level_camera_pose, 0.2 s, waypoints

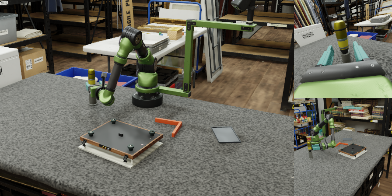R -272 604 1727, -40 0 91, 91 0 40, 62. Camera 731, 0 36 93, 100 -1 0
R432651682460500591591500540062

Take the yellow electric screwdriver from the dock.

R430651687460500592592500540058
